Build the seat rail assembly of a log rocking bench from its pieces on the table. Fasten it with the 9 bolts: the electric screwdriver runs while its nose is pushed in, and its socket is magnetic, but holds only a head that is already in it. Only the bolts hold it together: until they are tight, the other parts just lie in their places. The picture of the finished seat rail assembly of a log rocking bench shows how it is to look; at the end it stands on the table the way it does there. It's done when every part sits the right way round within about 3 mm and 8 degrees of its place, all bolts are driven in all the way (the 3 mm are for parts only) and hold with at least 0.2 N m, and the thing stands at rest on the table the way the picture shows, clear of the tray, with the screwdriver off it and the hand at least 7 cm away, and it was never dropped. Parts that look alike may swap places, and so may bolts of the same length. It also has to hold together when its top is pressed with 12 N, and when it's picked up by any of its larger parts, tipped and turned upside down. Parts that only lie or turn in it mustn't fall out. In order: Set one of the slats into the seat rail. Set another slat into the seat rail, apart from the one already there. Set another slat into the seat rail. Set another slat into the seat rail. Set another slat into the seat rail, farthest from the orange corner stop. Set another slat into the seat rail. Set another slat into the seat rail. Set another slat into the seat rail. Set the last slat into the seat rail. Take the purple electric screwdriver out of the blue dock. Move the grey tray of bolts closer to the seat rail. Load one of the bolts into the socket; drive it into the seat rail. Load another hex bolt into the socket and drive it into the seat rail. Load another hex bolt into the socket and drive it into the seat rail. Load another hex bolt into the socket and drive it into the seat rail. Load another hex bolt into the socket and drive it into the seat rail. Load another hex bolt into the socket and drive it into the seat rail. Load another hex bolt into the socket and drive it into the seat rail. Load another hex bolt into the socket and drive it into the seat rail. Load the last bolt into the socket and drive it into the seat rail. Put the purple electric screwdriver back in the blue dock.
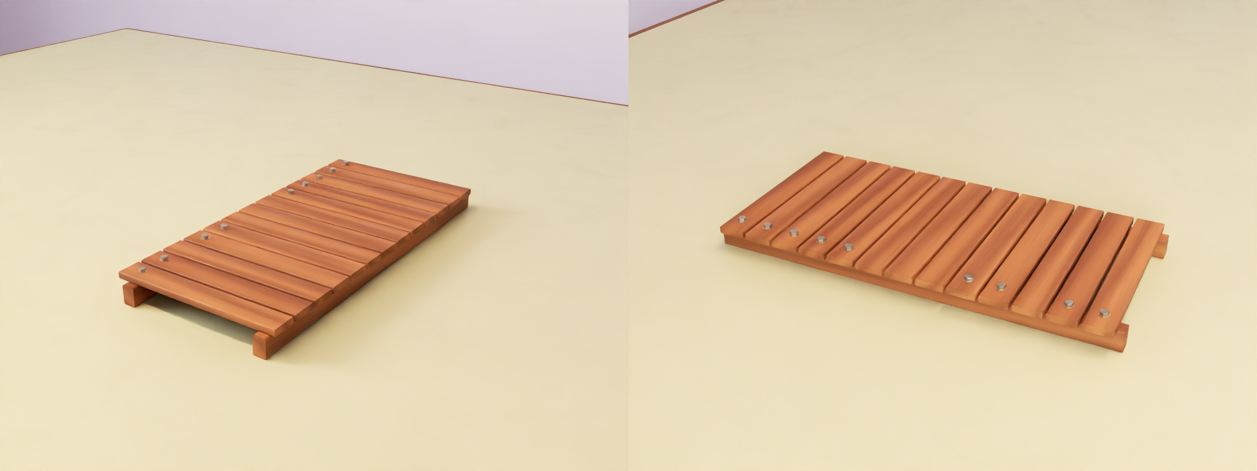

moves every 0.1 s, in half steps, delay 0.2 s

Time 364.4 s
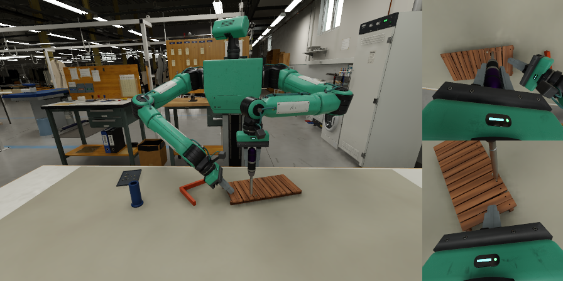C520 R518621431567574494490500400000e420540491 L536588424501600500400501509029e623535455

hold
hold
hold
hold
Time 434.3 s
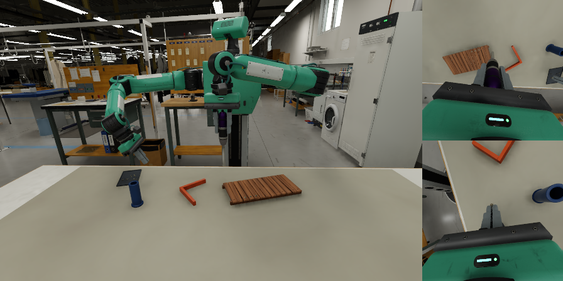C520 R430596456552585510483522404002e379521535 L506551415501600500402501519029e590514449

R596480444489498460500 L472494492499492502500
R596484444489500460500 L478504493500494500500
R595486441487502461500 L483508497500496500500
R591494441485504463500e541556450 L494512499
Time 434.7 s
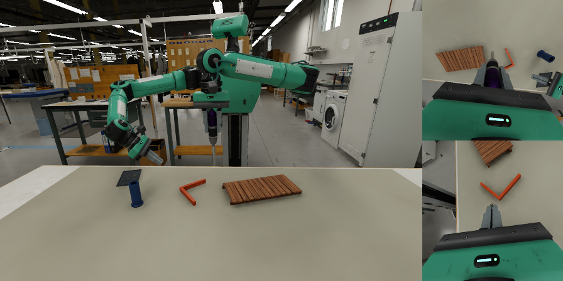C520 R450592444575566508493520402002e385529524 L499550413500600500401500512029e583512449

R588502437485504463500 L500510500
R586510433484506464500 L503504502
R584520432485508467500
R581528435486508470500
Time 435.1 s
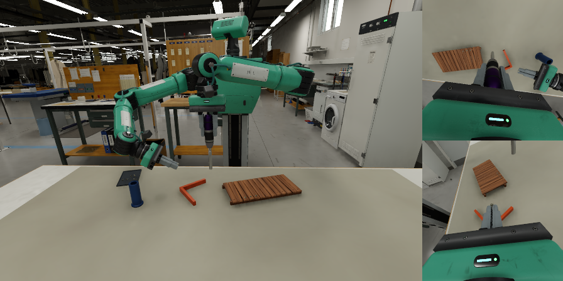C520 R469592431590543501496512401002e395542514 L497553412500600500401500511029e581514449

R580528439486508473500e580566451
R578518450488508478500
R576504465491508485500
R565496482495506492500
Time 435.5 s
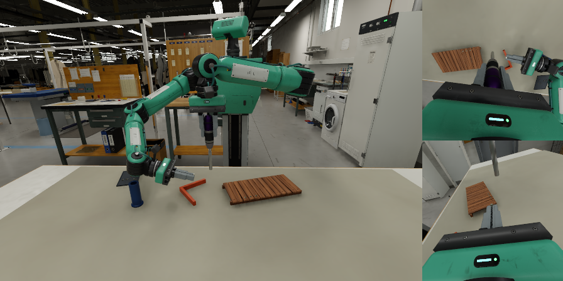C520 R485597417597522493492503400002e410555505 L497554412500600500401500511029e581514449

R545492495
R523494500
R508498503500500500500
hold
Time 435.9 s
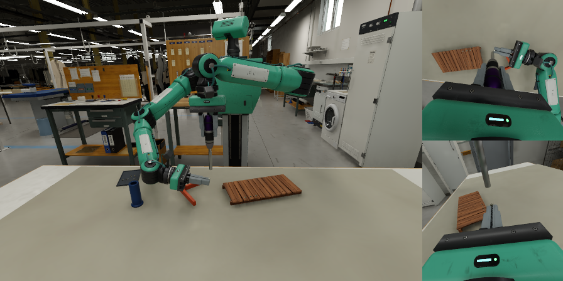C520 R497597413598517489489501401002e414558503 L497553412500600500401500511029e581514449

hold
hold
hold
hold
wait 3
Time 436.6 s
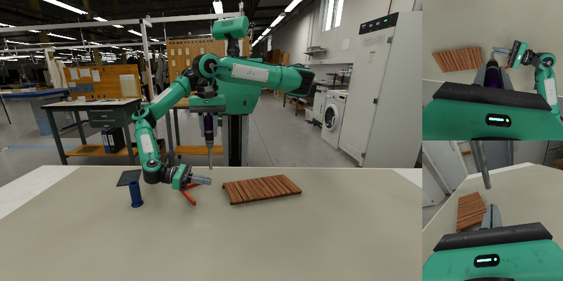C520 R497597413598517489489501401002e415558503 L497553412500600500401500511029e581514449

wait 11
L501502503
L501514503
L501526503
L502530504
L502526504e500512500
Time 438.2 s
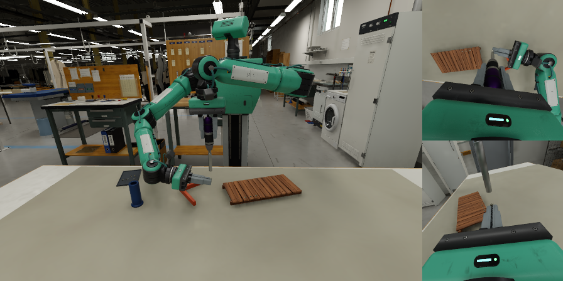C520 R497597413598517489489501401002e415558503 L497557412500600500401500511029e581516449

Re507500493 L502516504
R501496503 L501508503
L501502503
L504508505
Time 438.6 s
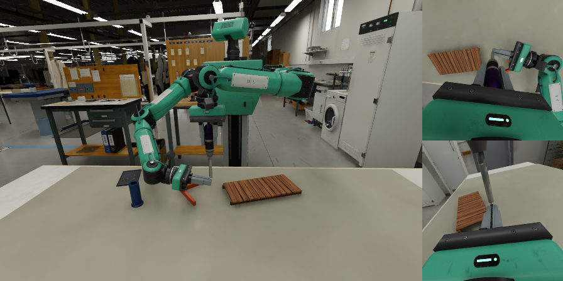C520 R497597413598516489489501401002e414559503 L497561412500600500401500511029e582517449

L503502502
L502502501
L501500503
hold
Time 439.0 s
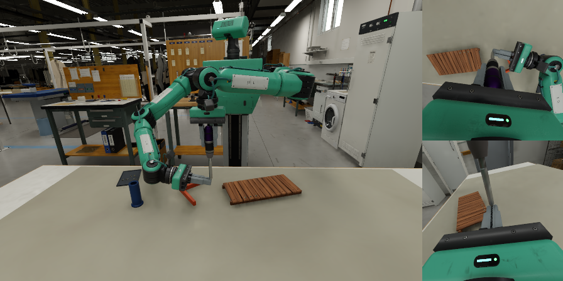C520 R497597413598517489489501401002e414558503 L497563412500600500401500511029e582518449

hold
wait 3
L505500503
hold
L502500504500506500500
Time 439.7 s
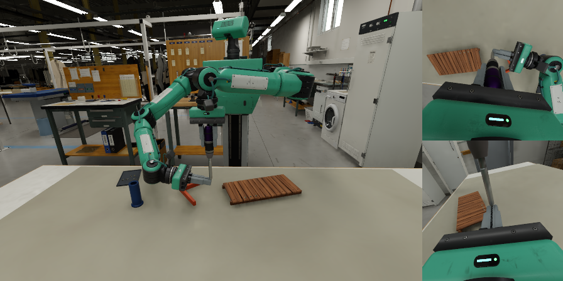C520 R497597413598517489489501401002e414558503 L497562412501600500401501511029e582518449

L497500505500514500500
L500500504500526500500
L503498502500536500500
L503498499500552500500
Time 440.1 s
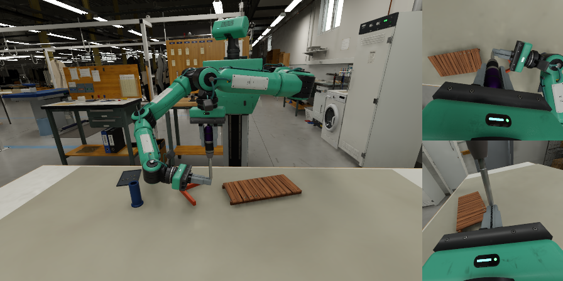C520 R497597413598517489489501401002e414558503 L497563413501600500401501515029e582518449

L500500500500568500500
L499500502500582500500
L501496503499590502500
L502496504499594502500
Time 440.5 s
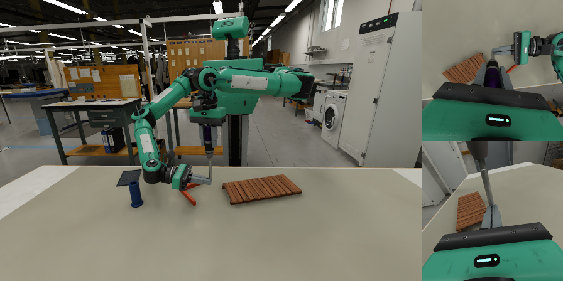C520 R497597413598517489489501401001e414558503 L496563412501600500418501557029e581518449

R503498502 L502496504499584502500e497496501
Re510504495 L501496503500522500500
L502496504500454500500e496498500
R502502504500500500500e503510495 L502500504500418500500
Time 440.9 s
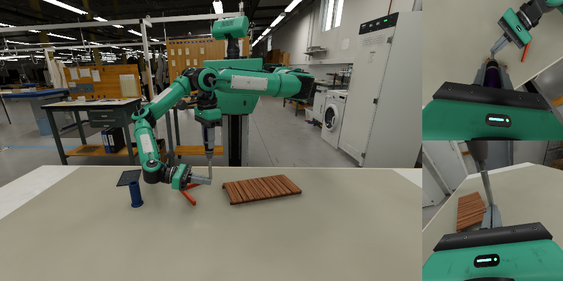C520 R497597413598516489489501401002e415557503 L496562413501600500464500593029e581518449

L503492499499408502500
L503494502499406502500
L505502503502406501500
L504498500500414500500
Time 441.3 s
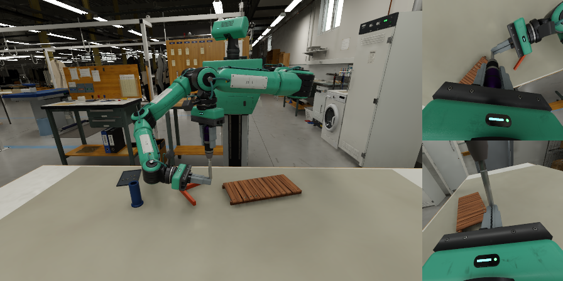C520 R497597413598516489489500401002e415558503 L496563413501600500418501557029e582517449

L503496502500430500500
L503496502499468502500
L503496502500502500500
L501496503500512500500
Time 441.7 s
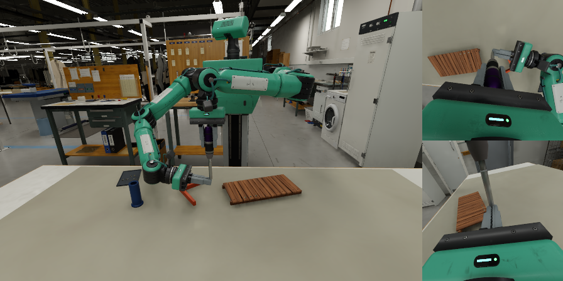C520 R497597413598516489489500401001e415558503 L497563412500600500400500505029e582519449

hold
hold
hold
hold
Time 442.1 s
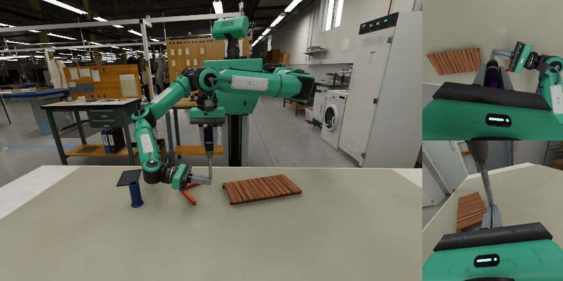C520 R497597413598516489489500401001e415558503 L497563412501600500401501510029e582519449

hold
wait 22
R502498501500500500514 L503498502
R502498501500500500509
hold
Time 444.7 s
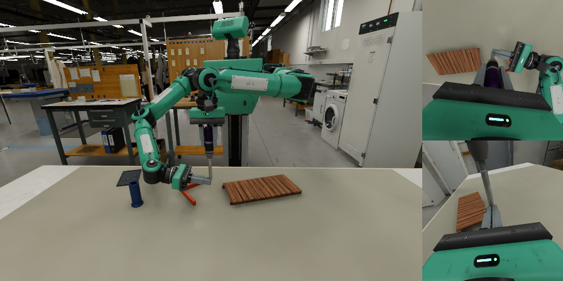C520 R497597413598516489489500401001e415558503 L497563412501600500401501510029e582519449

hold
hold
hold
R498496503
R488496504
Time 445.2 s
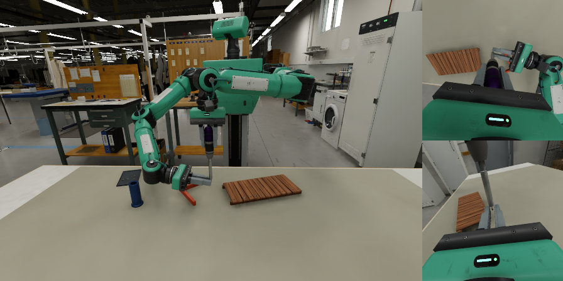C520 R497597413598516489489501401010e415558503 L497563412500600500401500510029e582519449

R472494506
R457490509
R450488509 L502492504
R451488507 L505484503
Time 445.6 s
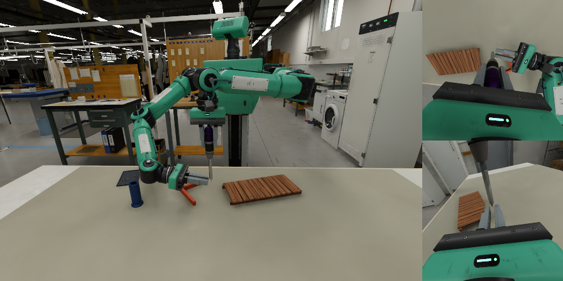C520 R492596413598516489489501401010e412557504 L497563412500600500401500510029e582519449

R473496514502498504497 L513484506
R509506524507494511497 L525492509500502500500
R542518538513490525497 L535504512500504500500
R564528549516486538500 L541512514500504500500
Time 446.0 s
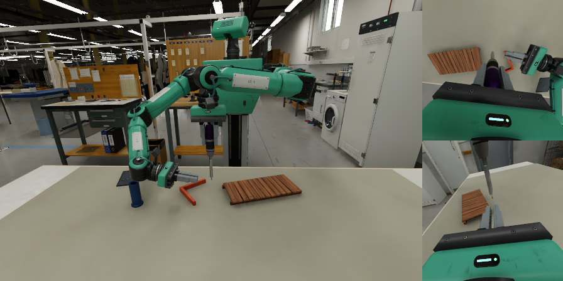C520 R486596416598520491491502400005e408555506 L499561413500600500401500511029e585518449

R573534557517486548500e504436463 L544516516500506500500
R579538563513490555500 L546520517500508500500
R576540564503496556500 L548522518500508500500
R576540564493500550500 L549522519500508500500e548512502
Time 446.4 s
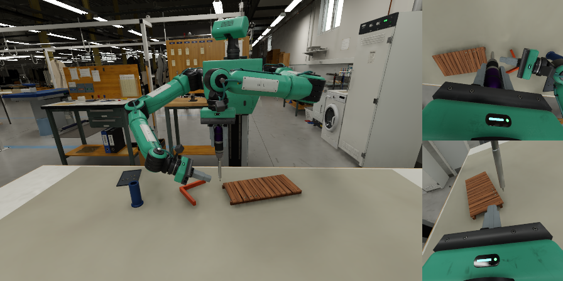C520 R500603427586550503497512401000e408543501 L508565416500600500401500515029e594522449

R566542553487504537500 L548524518500508500500
R554546543485506524500 L547526515500508500500
R534546528489504514500 L543530515500508500500
R517542515494502506500e526502485 L537532516500506500500
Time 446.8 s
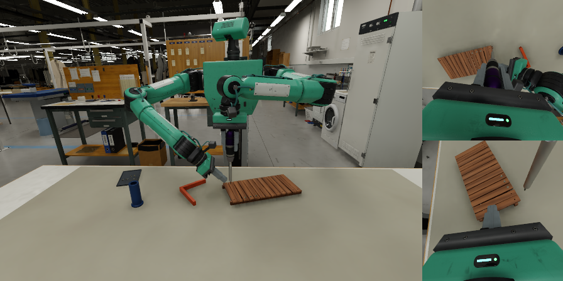C520 R514613438569572497492503400000e413530493 L518571419500600499402500521029e605525449

R504532505 L528530512500504500500
R499520502 L518530509500504500500
R499514502499500502500 L510530506
R499508502 L505524503
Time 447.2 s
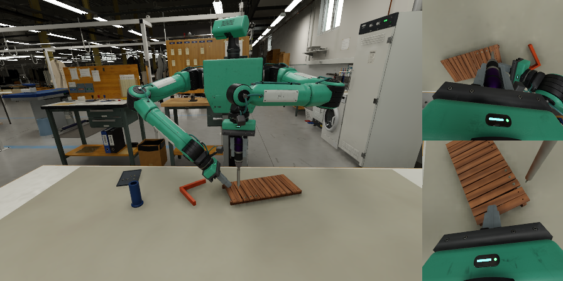C520 R516620440567574494491500400000e416531491 L524579422500600499403500525029e612528451

R501504503 L502520504
R501506503 L501516503
L500510500
hold
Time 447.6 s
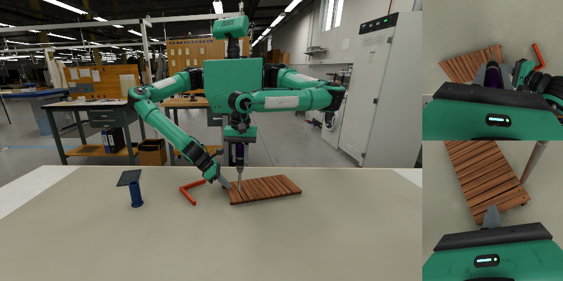C520 R516621440567574494491499400000e416531491 L524584422500600499403500525029e613531452

hold
L501496503
hold
hold
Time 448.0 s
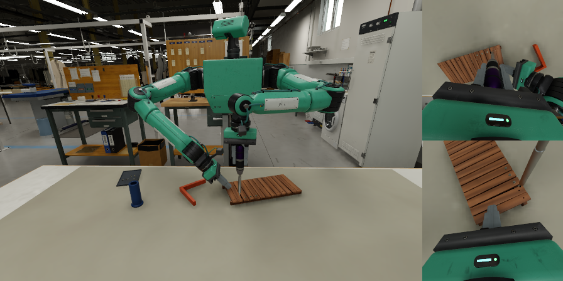C520 R516621440567574494491499400000e416531491 L524584422500600499403500525029e613531452

R501506503
hold
hold
hold
hold
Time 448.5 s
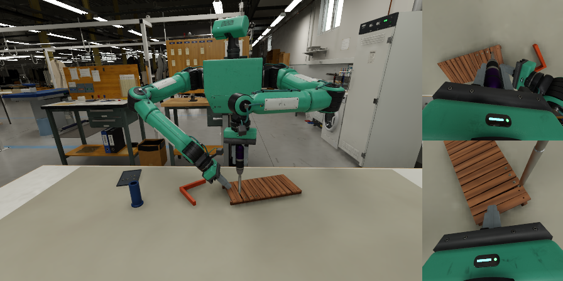C520 R516621440567574494491499400000e416531491 L524584422500600499403500525029e613531452

hold
hold
hold
hold
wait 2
